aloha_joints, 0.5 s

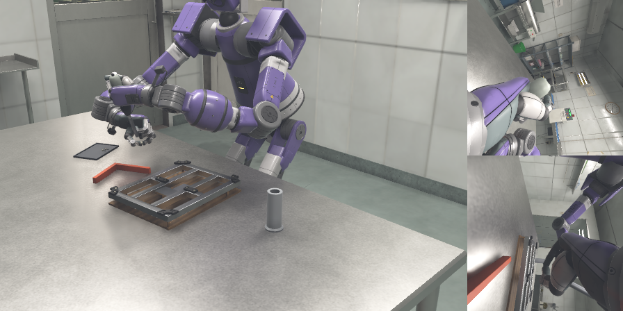R joints 69 27 -43 80 116 -68 -140, 523 26 99, 43 77 -47, -79 58 21, 0, tips 17 40 106, 19 53 108, 7 44 71, -10 41 63. L joints 71 26 -32 90 109 -43 55, 582 -19 314, -24 -94 26, -91 31 28, 0, tips 35 -65 102, 20 -39 66, 5 -38 66, -10 -35 60. Torso joints 385. Base. Camera 1412 1287 636, -67 -65 -35, -69 72 -1
[1.242, 0.456, -0.555, 1.572, 1.906, -0.742, 0.959, 0.00, 0.035, -0.065, 0.102, 0.020, -0.039, 0.066, 0.005, -0.038, 0.066, -0.010, -0.035, 0.060, 1.201, 0.465, -0.758, 1.395, 2.016, -1.190, -2.440, 0.00, 0.017, 0.040, 0.106, 0.019, 0.053, 0.108, 0.007, 0.044, 0.071, -0.010, 0.041, 0.063, 0.385, 0.000, 0.000, 0.000]

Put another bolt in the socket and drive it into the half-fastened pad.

[1.261, 0.466, -0.573, 1.557, 1.897, -0.763, 0.988, 0.00, 0.035, -0.066, 0.102, 0.021, -0.047, 0.057, 0.005, -0.046, 0.058, -0.011, -0.044, 0.054, 1.222, 0.438, -0.756, 1.329, 2.046, -1.259, -2.484, 0.00, 0.017, 0.041, 0.106, 0.019, 0.052, 0.107, 0.007, 0.044, 0.071, -0.010, 0.041, 0.063, 0.385, 0.000, 0.000, 0.000]
